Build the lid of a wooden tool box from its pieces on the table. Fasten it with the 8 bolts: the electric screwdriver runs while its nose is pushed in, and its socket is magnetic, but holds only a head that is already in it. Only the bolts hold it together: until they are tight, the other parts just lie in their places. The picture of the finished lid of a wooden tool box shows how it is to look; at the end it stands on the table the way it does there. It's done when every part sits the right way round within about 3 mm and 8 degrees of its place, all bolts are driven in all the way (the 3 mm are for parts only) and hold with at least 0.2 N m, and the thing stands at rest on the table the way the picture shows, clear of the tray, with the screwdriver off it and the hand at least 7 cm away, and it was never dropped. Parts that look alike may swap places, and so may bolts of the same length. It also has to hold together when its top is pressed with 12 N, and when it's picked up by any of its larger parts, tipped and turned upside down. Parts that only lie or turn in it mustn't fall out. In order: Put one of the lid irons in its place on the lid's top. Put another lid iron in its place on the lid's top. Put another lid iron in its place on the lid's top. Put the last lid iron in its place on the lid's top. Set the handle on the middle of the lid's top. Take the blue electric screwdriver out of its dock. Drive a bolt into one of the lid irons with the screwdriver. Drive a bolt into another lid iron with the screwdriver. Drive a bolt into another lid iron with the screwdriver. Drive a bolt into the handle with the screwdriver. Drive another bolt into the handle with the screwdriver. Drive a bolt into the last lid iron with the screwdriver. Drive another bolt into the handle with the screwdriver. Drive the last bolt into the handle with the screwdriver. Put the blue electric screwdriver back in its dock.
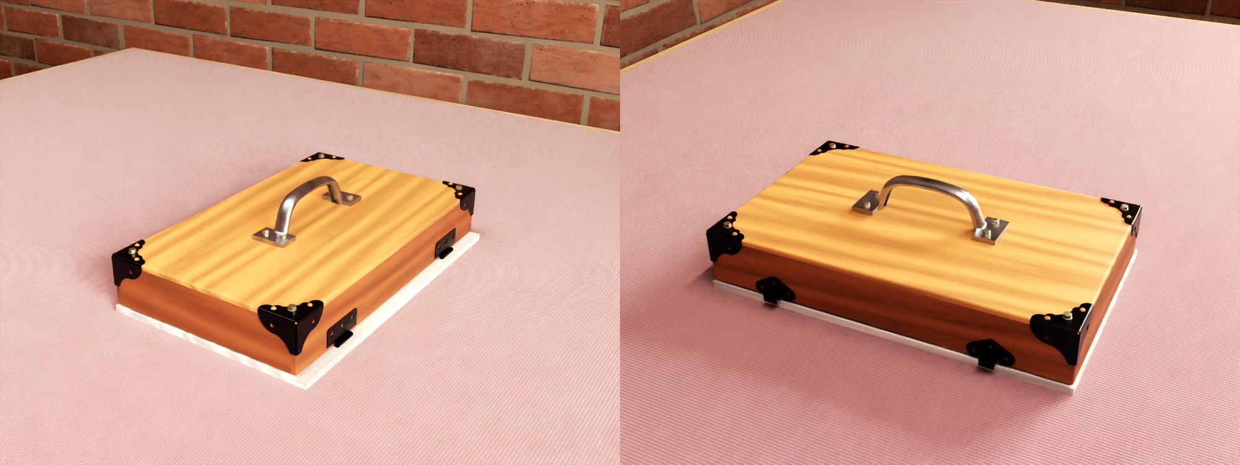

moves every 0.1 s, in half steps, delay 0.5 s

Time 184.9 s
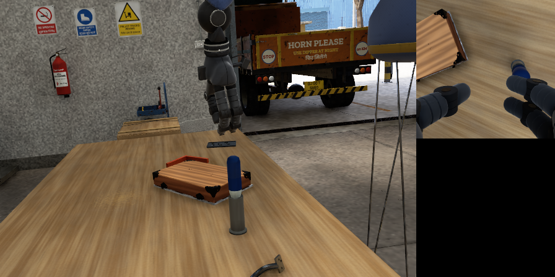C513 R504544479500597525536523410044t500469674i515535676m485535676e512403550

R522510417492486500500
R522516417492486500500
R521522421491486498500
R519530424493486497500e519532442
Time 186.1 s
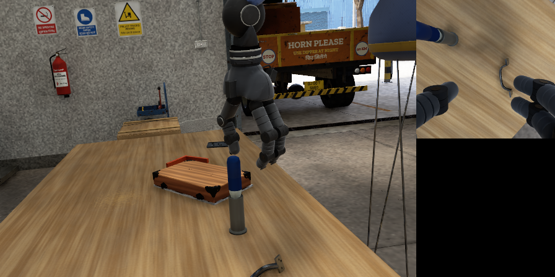C513 R517552427501599511564508423070t500453677i515545678m485545678e524414514

R508576473492486502500
R506576480492488502500
R503562485494492501500e507566496
R506554492496494501500e505572503
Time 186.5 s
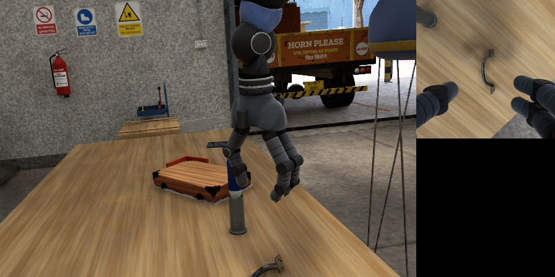C513 R519565415501600507572504430070t500453677i515545678m485545678e528424504

R503538497
R501520498
R506514499
R502502500
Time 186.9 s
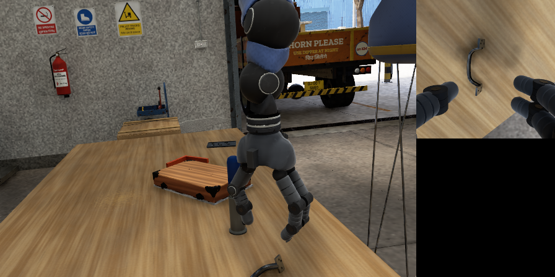C513 R521582408500600502578501438070t500453677i515545678m485545678e531439500

hold
hold
hold
hold
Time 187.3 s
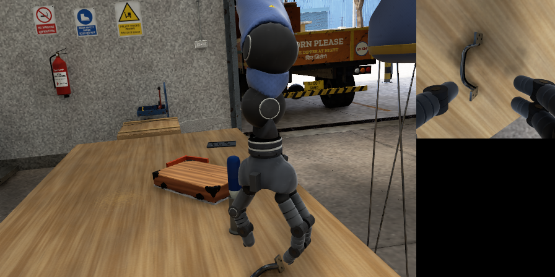C513 R521592407501600501580500440070t500453677i515545678m485545678e532449500

hold
hold
hold
hold
hold
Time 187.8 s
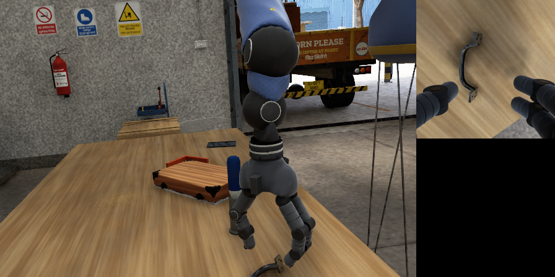C513 R521592407500600500580500440070t500453677i515545678m485545678e532449500

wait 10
R505498503
R511504512
R519510520
R526516531
R531518538
R532520540
R531520538
R528522533
R522524524
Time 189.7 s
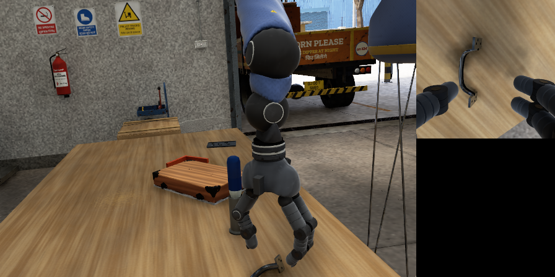C513 R523594409500600500580500440070t500453677i515545678m485545678e531450502

R517526510e504518499
R508524500
R509516494
R510508491
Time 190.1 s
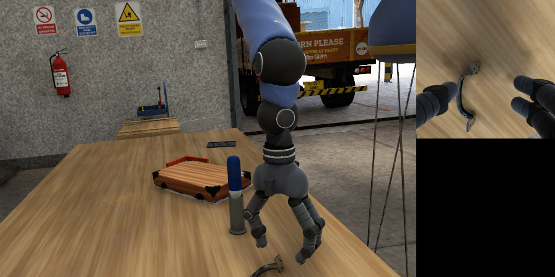C513 R529598417500600500580500440070t500453677i515545678m485545678e527452508

R512502491
R514498491
R516496490
R516498490
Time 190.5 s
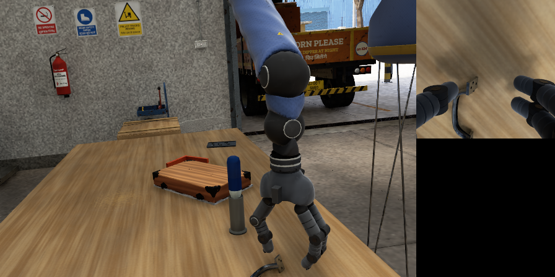C513 R532604420500600500580500440070t500453677i515545678m485545678e527455509

R516498488
R518500488
R518500488
R516502490
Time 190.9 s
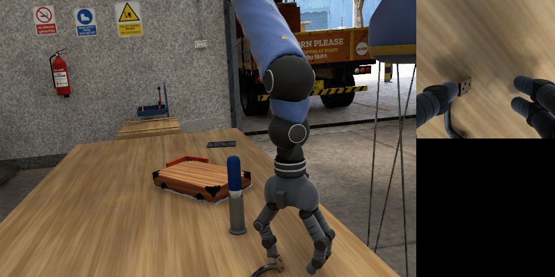C513 R535605419500600500580500440070t500453677i515545678m485545678e528456508

R514502491
R514504491
R514502491
R513498493
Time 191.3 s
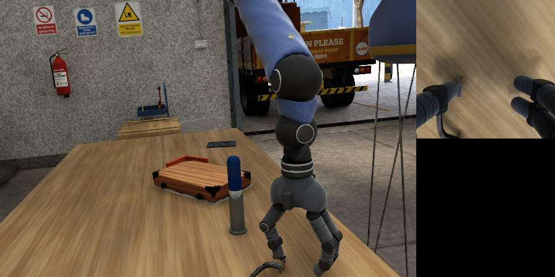C513 R538605416500600500580500440070t500453677i515545678m485545678e529457506

R509484494
R505472497
R502468500e496478501
R502474501
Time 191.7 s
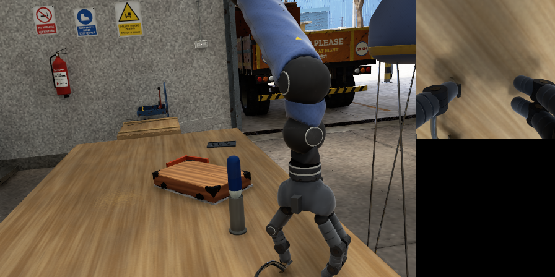C513 R541606414500600500580500440070t500453677i515545678m485545678e531459504

hold
hold
hold
hold
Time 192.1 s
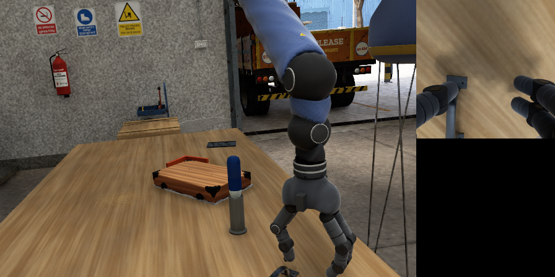C513 R542604413500600500580500440070t500453677i515545678m485545678e531457503

R502496500
R500494500
R493486497
R484476493
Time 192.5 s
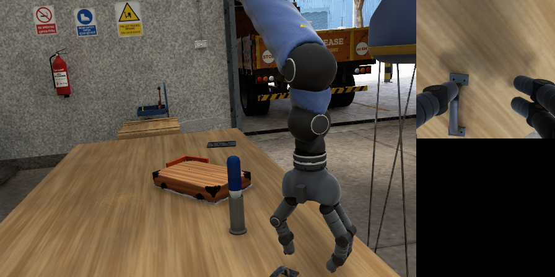C513 R542601413500600500580500440070t500453677i515545678m485545678e531455503

R469466489
R456462486
R447466486
R445476484e506490490
R451488485
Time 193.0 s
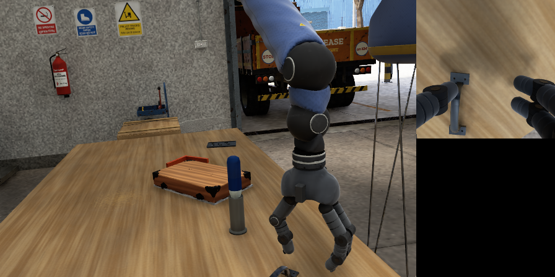C513 R541600413500600500580500440070t500453677i515545678m485545678e530454503

R462498488
R475502491
R485502495
hold
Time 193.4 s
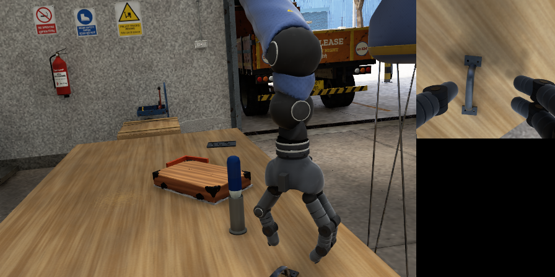C513 R532593410500600500580500440070t500453677i515545678m485545678e530450503

hold
hold
hold
hold
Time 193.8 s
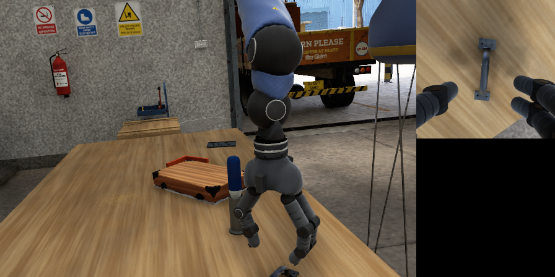C513 R523592407501600500580500440070t500453677i515545678m485545678e531450501

hold
hold
hold
hold
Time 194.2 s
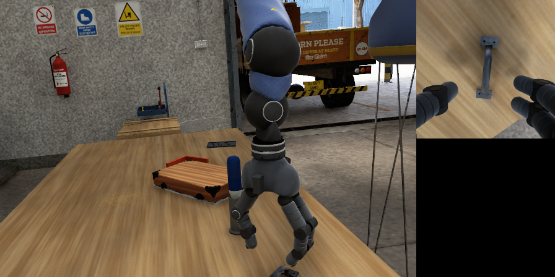C513 R522592407500600500580500440070t500453677i515545678m485545678e531450501

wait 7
R502502501t500502500i500499500m500498500
R504510501500502500500t500510498i500493499m500492499
R507522503t500518497i500487498m500487498
R510532506500504500500t500526494i500480497m500480497
R510540508500504500500i500483497m500483497e511530495
R508538506500504500500t500520494i500481496m500481496
R505532503t500511498i500487498m500488498
R507530503t500512497i500486498m500487498
R502520500t500505500i500493500m500493500
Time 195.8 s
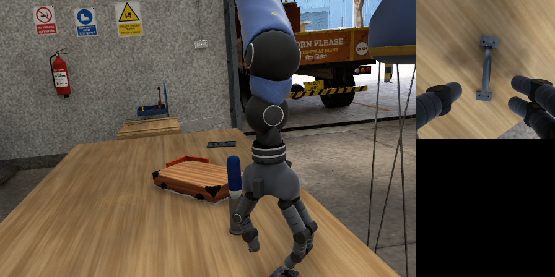C513 R523595407500600500579500439055t500461675i515539677m485539677e532452501

R502514500t500486507i500510505m500509505
R502510501t500480509i500513505m500513505
R502512501t500478509i500514505m500514505
Rt500491504i500505502m500506502
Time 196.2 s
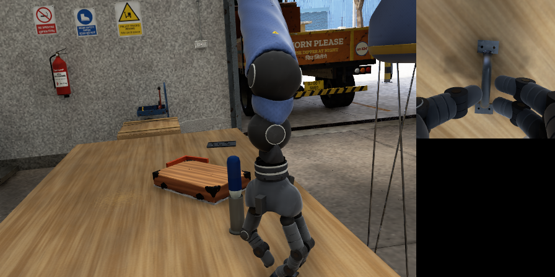C513 R524604409501600501577500437009t500486669i515518673m485518673e534458500

Rt500499500i500501500m500501500
Rt500504499
Rm500498499
Ri500499500
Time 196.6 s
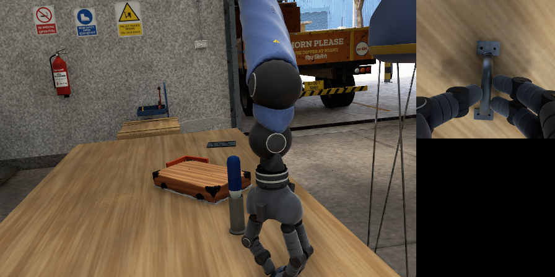C513 R524607409501600500578500437018t500479674i515521677m485520677e535461500

hold
Rt500506499i500495500m500495500
R502496500
Rt500506499i500495500
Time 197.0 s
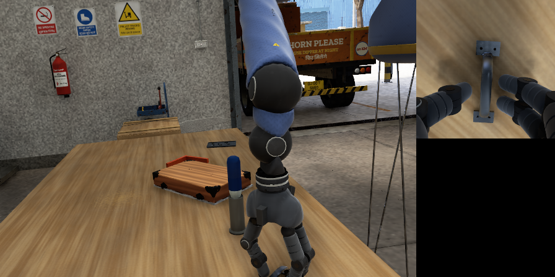C513 R524608409501600500578500437031t500471677i515525678m485525678e535461500

Rt500504500i500495500m500495500
Rt500502499i500498499m500498499
Rt500505499i500496499m500496499
Rt500506498i500496499m500496499
Rt500505499
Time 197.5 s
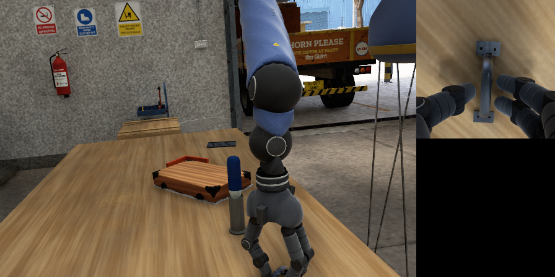C513 R524608409501600500578500437022t500477677i515522678m485522678e535461500

hold
Ri500497499m500497499
Rt500504499
hold
hold
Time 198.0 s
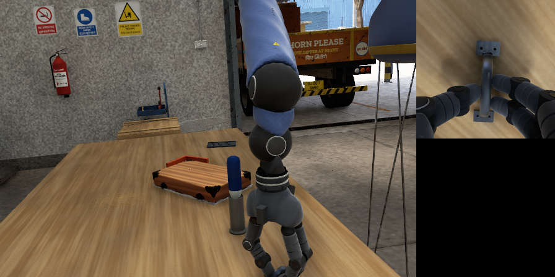C513 R524607409501600500578500437010t500483675i515516677m485516677e535461500

Ri500497499
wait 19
R504496501
R504492501
R502488500
R500482500
R501468504500502500500
R500452508500504500500
R497434515500508500500
R495422522500512500500e472448529
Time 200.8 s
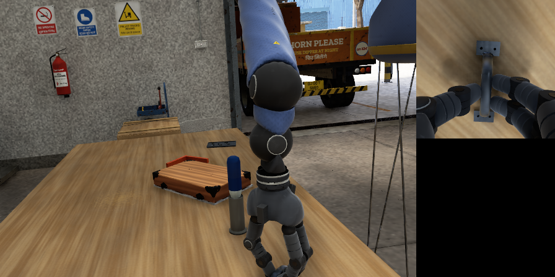C513 R524607409500600500578500437010t500484676i515516677m485516677e534460500

R492414528500518500500
R488406536500522500500
R486408544502524500500
R483410551501526498500e468450557
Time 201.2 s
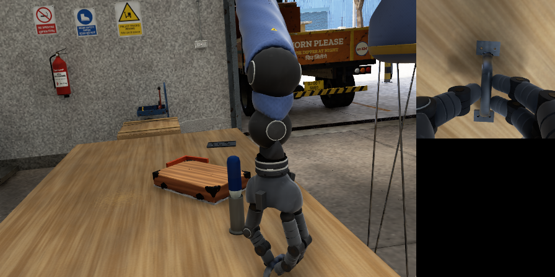C513 R524599410500600500576500435010t500484676i515516677m485516677e532456502

R483418557501526498500
R480420564501526498500
R481432570501526498500
R476430573502526500500e473460578
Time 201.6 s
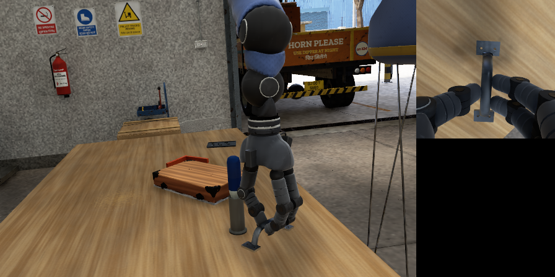C513 R521581417499600499566500425010t500484676i515516677m485516677e524444512

R475438580502526500500
R475444580502524500500
R472448582502526500500e481472585
R473460588501526498500
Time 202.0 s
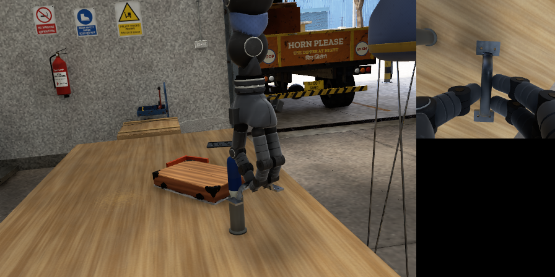C513 R517564430500600499551500414010t500484676i515516677m485516677e516433527

R472466591501526498500
R472468591502526500500e488484589
R472474591502526500500
R470478593502526500500
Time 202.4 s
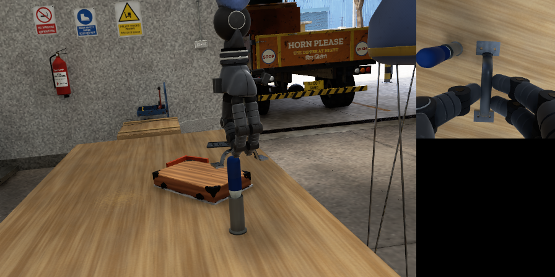C513 R511551447499600499534500406010t500484676i515516677m485516677e510425545

R471486595502524500500e499478586
R468488594500524500500e506458579
R471492595500526500500
R473500597502526500500e506500587
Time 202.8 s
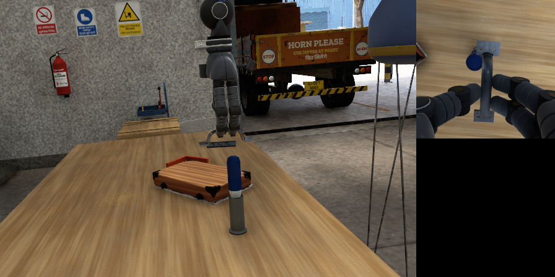C513 R504544467500600499515500401010t500484676i515516677m485516677e507421566

R471506595502526500500
R470510591502524500500
R472518591502524500500e512518579
R474522590500526500500
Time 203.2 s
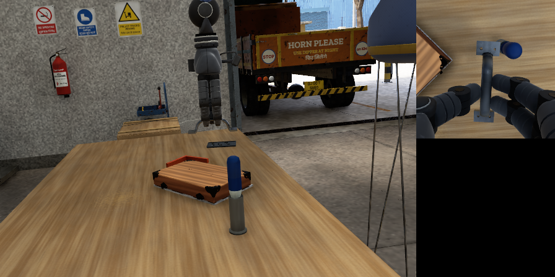C513 R497542488499600499496499400010t500484676i515516677m485516677e507415585

R474530590500526500500e515522574
R473534586500526500500t500504498
R473544580502526501500
R477554577502524501500e515552558
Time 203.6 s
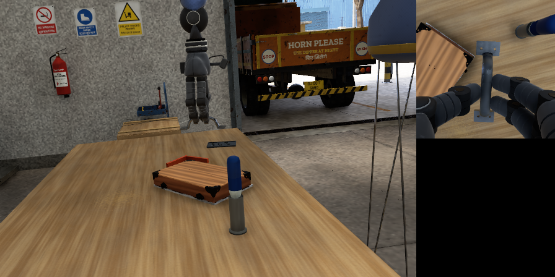C513 R490544508500600500477500403010t500484676i515516677m485516677e508416604

R478562573500524500500
R481566568500526500500t500504499
R484568555500524502500
R488574546500522502500e506544519
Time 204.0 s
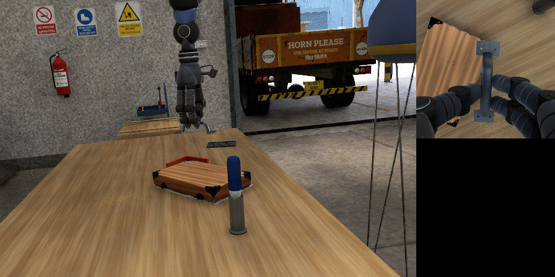C513 R484551528500600500458500409010t500484676i515516677m485516677e512420621

R492570535500520502500
R493562524500516502500
R498552517500510502500e502532500
R500540510
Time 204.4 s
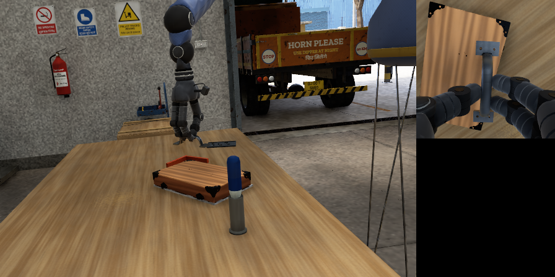C513 R479566543501600500442500419010t500484676i515516677m485516677e515430632

R501524504499502502500
R503516503
hold
R502496500
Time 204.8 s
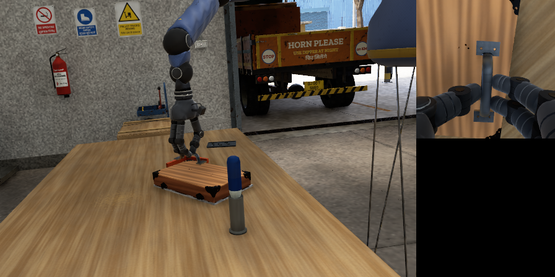C513 R476581550500600501431501427010t500484676i515516677m485516677e516439634

hold
hold
hold
hold
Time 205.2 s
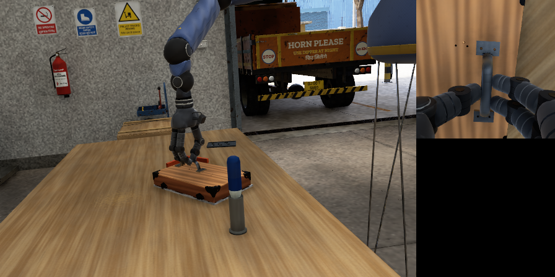C513 R476587552500600500430500428010t500484676i515516677m485516677e516443634

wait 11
R504498499
R510500506
R517504512
R523510521
R529514526
R531514526e511506520
R526512523500502500500
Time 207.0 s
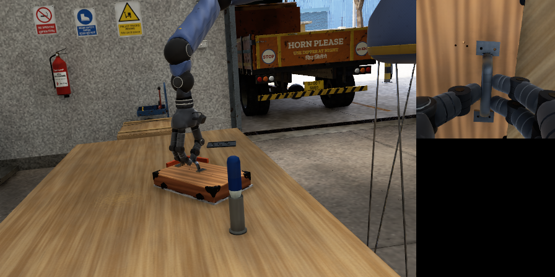C513 R476587552500600500430500428010t500484676i515516677m485516677e516443634

R517508512
R509508504
R504502499
R504502499
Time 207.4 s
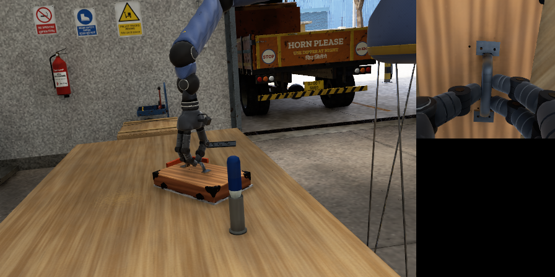C513 R481590557499600500430500428010t500484676i515516677m485516677e518444639

R504502499
R502502500
R502500500
hold
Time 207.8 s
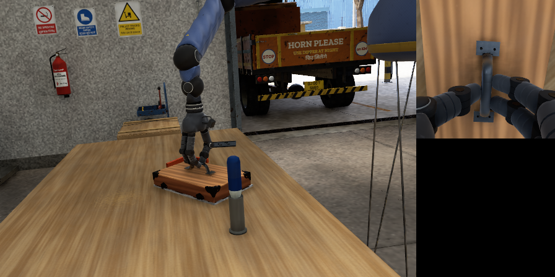C513 R484593559500600500430500429010t500484676i515516677m485516677e520445641

hold
Rm500497499
Ri500497500m500497500
hold
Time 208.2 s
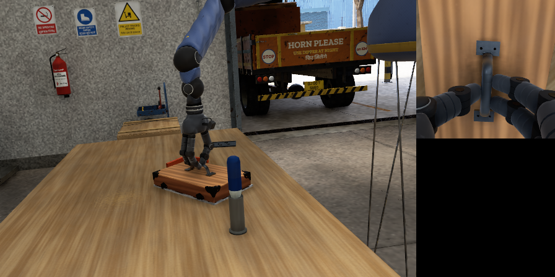C513 R484594559500600500430500429009t500484676i515516677m485516677e520446641

hold
Rt500503499
Ri500497499m500497499
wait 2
Rt500503499
R504498499
Rt500501500i500499500m500499500
Rt500499500i500501500m500501500
R501500498t500496500i500504500m500504500
Rt500493500i500506500m500506500
Rt500490501i500510501m500509501
Rt500491501m500508501
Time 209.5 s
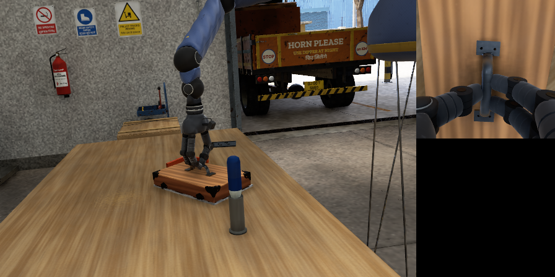C513 R484594559500600500430500429004t500487675i515513677m485513677e520446641

hold
hold
hold
R502494500t500497501i500503500m500503500
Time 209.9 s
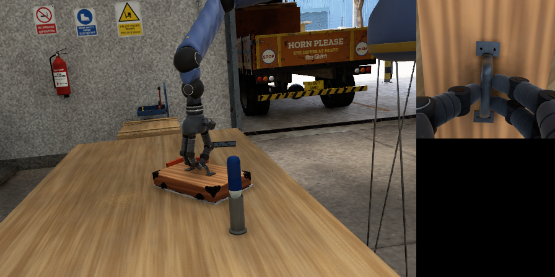C513 R484594559500600500430500429011t500483675i515517677m485517677e520446641

R502486500
R502476500t500496500i500504500m500504500
R501468498t500496500i500504500m500504500
R501466496
R493474489t500490500i500510500m500510500
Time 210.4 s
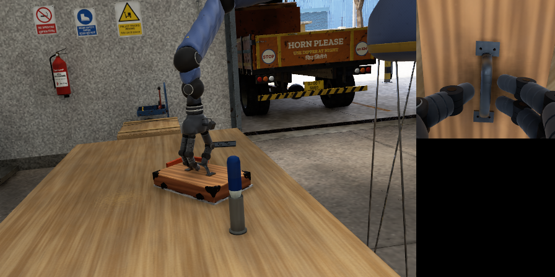C513 R484594559500600500430500429028t500474676i515524678m485524678e520446641

R488486482t500497500i500504500m500503500
R483494481t500490500i500510500m500510500
R483498479t500497500i500503500m500503500
R483498479500498500500t500489500i500511500m500511500e487500472
